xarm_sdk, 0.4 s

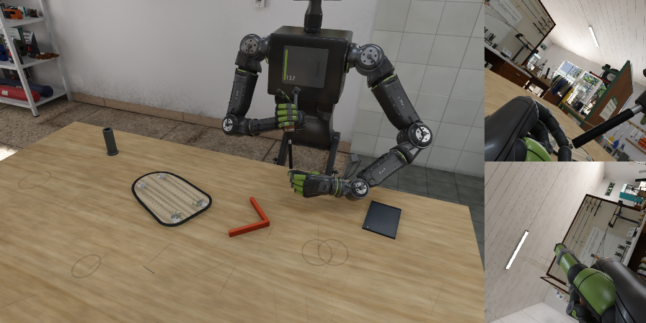R 404 61 325, 61 63 48, 62 -76 20, 0, tips 65 95 80, 22 32 66, 6 29 60, -11 26 58, -29 44 73. L 436 56 111, -24 -97 -4, -91 24 -34, 0, tips 18 -40 105, 19 -54 107, 7 -43 67, -10 -42 60, -22 -40 54. Base. Camera 1330 255 728, -78 -32 -54, -38 93 0
right.set_servo_cartesian([404.2, 60.7, 324.8, 23.0, -58.8, -160.5])
right.set_gripper_position(0)
right.move_thumb(65.1, 95.4, 79.6)
right.move_index(21.7, 32.2, 65.9)
right.move_middle(5.6, 28.7, 59.5)
right.move_ring(-10.6, 26.4, 58.3)
right.move_little(-28.6, 43.8, 73.4)
left.set_servo_cartesian([435.8, 55.7, 111.4, -96.4, -70.2, 171.9])
left.set_gripper_position(0)
left.move_thumb(17.7, -40.5, 105.0)
left.move_index(19.0, -53.9, 106.6)
left.move_middle(6.7, -43.4, 67.3)
left.move_ring(-9.9, -41.8, 59.7)
left.move_little(-21.6, -40.4, 54.1)
base.move(0.0, 0.0, 0.0)

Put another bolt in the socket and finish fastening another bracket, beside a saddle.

right.set_servo_cartesian([404.2, 60.8, 325.5, 23.2, -58.8, -160.6])
right.move_thumb(64.1, 95.4, 80.6)
right.move_index(21.5, 33.5, 63.1)
right.move_middle(5.4, 32.5, 58.4)
right.move_ring(-11.5, 28.6, 54.3)
right.move_little(-28.7, 43.9, 72.3)
left.set_servo_cartesian([440.2, 57.6, 101.8, -96.5, -70.2, 171.9])
left.move_thumb(17.8, -41.3, 104.5)
left.move_index(19.1, -52.6, 105.3)
left.move_middle(6.6, -43.5, 67.5)
left.move_ring(-9.9, -41.9, 59.5)
left.move_little(-21.0, -40.1, 53.8)
base.move(0.1, 0.1, 0.0)
